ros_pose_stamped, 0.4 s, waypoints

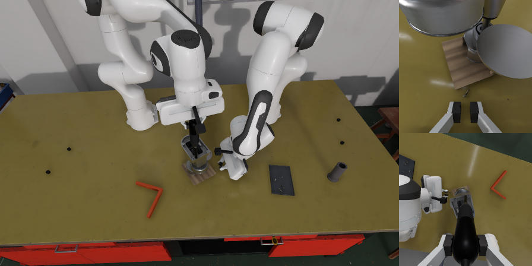R 474 -36 384, 1 0 -100, 26 -97 1, 33. L 411 73 36, 11 -70 -71, -99 -15 0, 13. Camera 969 -6 884, -67 -2 -74, 2 100 -4
right_pose: {position: {x: 0.4735, y: -0.0365, z: 0.3844}, orientation: {x: 0.992, y: 0.129, z: 0.004, w: 0.002}}
right_gripper: {position: 0.0326}
left_pose: {position: {x: 0.4110, y: 0.0733, z: 0.0357}, orientation: {x: 0.703, y: -0.601, z: 0.288, w: 0.248}}
left_gripper: {position: 0.0127}

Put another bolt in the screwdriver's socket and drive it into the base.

right_pose: {position: {x: 0.4726, y: -0.0365, z: 0.3777}, orientation: {x: 0.992, y: 0.129, z: 0.005, w: 0.003}}
right_gripper: {position: 0.0227}
